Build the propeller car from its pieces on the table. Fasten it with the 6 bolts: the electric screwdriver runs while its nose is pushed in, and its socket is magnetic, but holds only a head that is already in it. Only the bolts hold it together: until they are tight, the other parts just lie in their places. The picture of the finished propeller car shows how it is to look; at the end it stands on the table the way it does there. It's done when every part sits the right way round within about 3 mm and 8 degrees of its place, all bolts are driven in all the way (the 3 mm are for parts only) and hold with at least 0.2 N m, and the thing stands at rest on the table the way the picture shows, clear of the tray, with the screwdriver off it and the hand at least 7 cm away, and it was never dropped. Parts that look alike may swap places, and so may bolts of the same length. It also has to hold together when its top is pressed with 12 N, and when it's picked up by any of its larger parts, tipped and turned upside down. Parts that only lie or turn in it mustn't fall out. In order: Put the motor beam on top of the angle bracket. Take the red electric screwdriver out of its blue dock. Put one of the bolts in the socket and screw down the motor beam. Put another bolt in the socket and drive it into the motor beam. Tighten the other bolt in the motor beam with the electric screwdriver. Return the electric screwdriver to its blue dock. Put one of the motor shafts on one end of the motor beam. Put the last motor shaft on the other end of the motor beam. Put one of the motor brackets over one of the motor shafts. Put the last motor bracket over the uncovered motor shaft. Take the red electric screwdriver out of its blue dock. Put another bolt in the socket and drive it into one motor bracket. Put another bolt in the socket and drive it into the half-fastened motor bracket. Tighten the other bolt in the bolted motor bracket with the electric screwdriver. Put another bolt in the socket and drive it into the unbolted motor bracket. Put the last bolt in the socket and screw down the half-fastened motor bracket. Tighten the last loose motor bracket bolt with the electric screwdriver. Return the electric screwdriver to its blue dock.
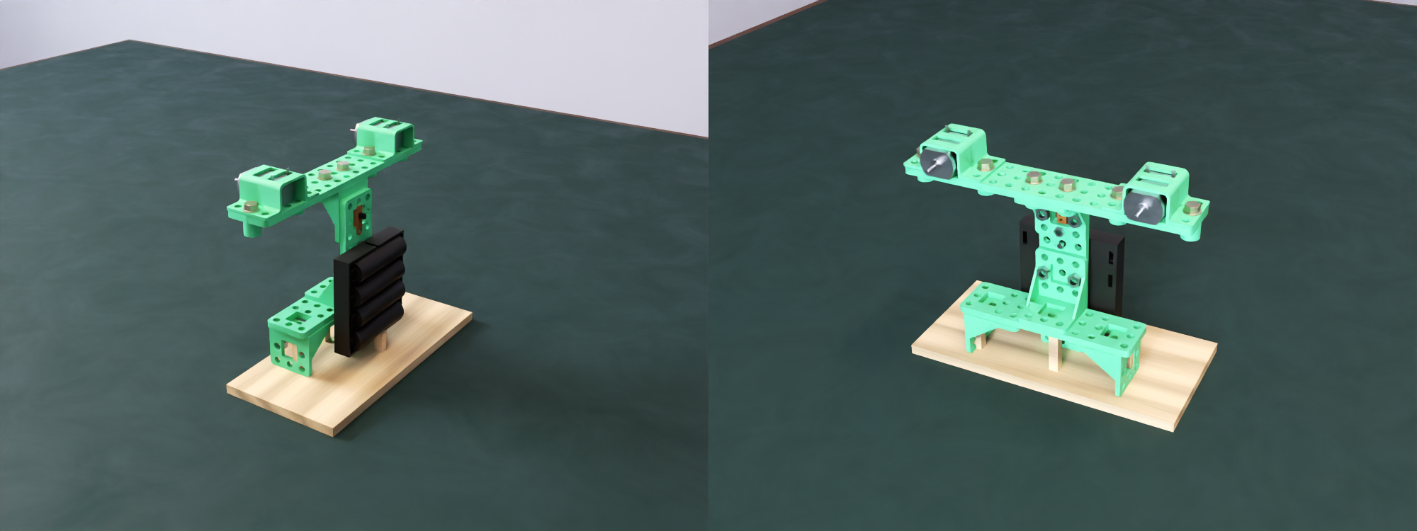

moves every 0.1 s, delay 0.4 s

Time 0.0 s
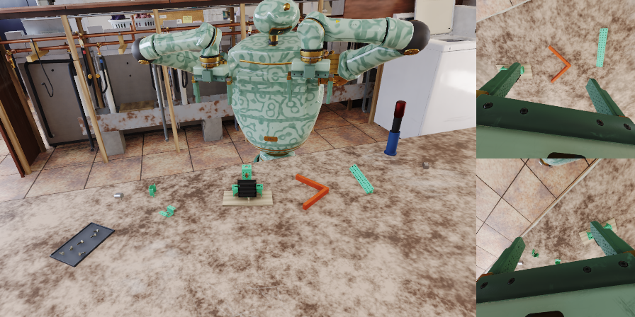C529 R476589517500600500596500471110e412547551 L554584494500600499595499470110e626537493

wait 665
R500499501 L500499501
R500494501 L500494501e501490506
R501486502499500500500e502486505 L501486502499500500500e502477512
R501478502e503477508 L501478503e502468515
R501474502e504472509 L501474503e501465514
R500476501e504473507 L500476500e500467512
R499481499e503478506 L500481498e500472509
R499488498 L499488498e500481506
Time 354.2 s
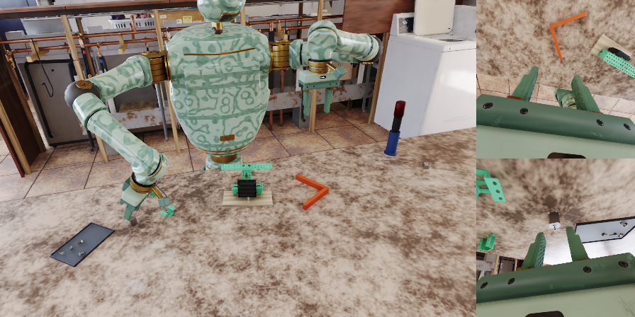C529 R412644436448584517470502405035e388562466 L558588480500600501402501479057e609552528

R500500500502500508500
hold
hold
hold
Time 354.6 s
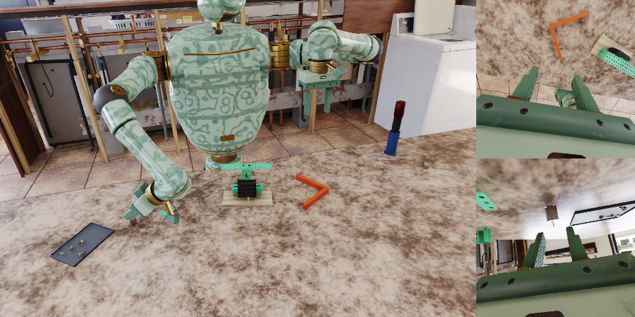C529 R412643436424560526468501405035e410564460 L558588480500600501402500479057e609552528

hold
hold
hold
hold
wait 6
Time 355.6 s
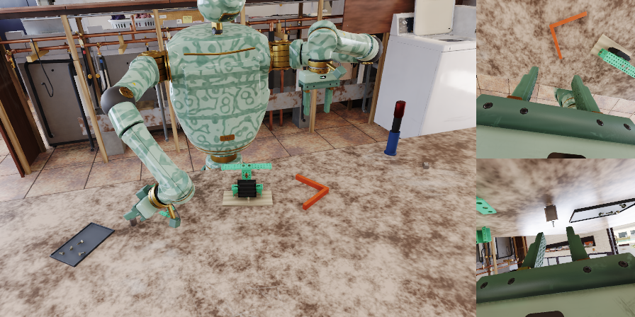C529 R412643436422556526468500405035e415565459 L558588480500600501402500479057e609552528

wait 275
R500500501
R500504501500499500500
R499509501500497499500
R499512501500496499500
R499513502499497499500
R500512501499498499500
R500510501
R500508500
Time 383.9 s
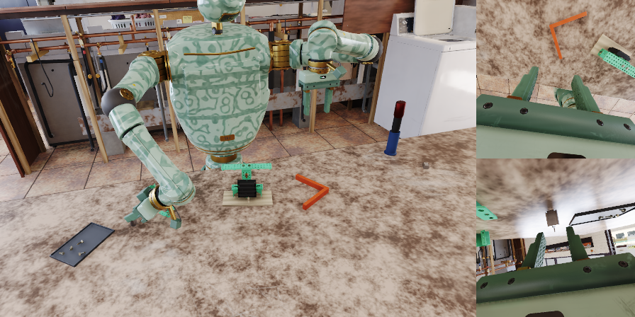C529 R412646436421557524471501404035e415567460 L558588480500600501402500479057e609552528

R501506500
hold
hold
R499499500500500500480
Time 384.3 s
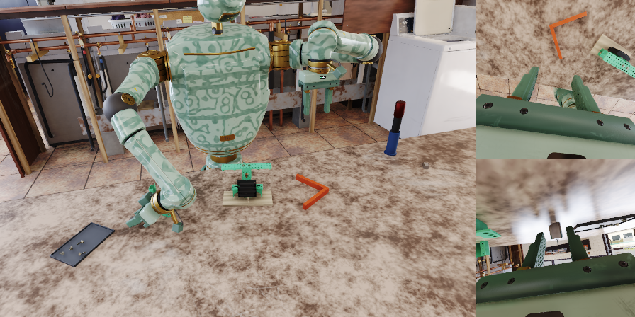C529 R412651436421558522473500404035e415570460 L558588480500600501402500479057e609552528

hold
hold
hold
hold
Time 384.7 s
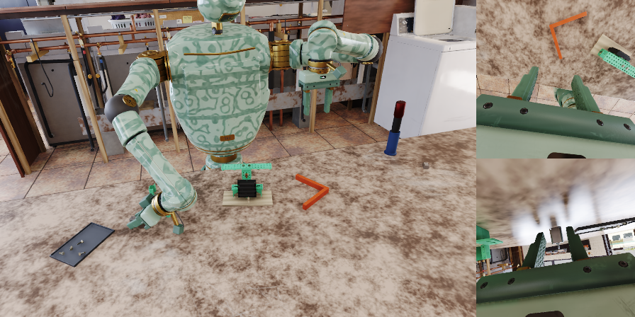C529 R412652436421558522473500404034e415572460 L558588480500600501402500479057e609552528

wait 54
R500494500
R501486500499500500500
R506480503492502498500
R512476506484504496500
R523474511478507493500e477479502
